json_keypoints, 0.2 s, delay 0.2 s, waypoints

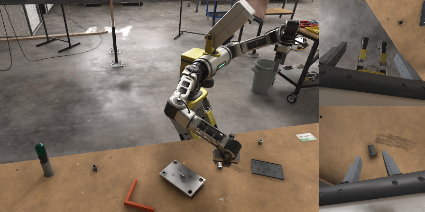R 373 -409 63, -23 38 -89, 85 53 1, 47. L 392 98 400, 1 0 -100, 0 -100 0, 110. Base. Camera 616 -1223 925, -51 65 -57, 78 63 2
{"right": {"points": [401.2, -455.2, 170.7, 344.6, -427.0, 63.3, 401.7, -391.4, 63.6]}, "left": {"points": [391.2, 97.3, 519.7, 392.2, 32.6, 399.5, 392.0, 162.6, 399.9]}, "base": [0.0, 0.0, 0.000]}

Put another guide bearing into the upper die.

{"right": {"points": [401.2, -454.8, 140.9, 348.4, -424.6, 33.4, 398.0, -393.7, 33.6]}, "left": {"points": [391.8, 96.8, 519.8, 392.8, 32.2, 399.6, 392.6, 162.2, 400.0]}}
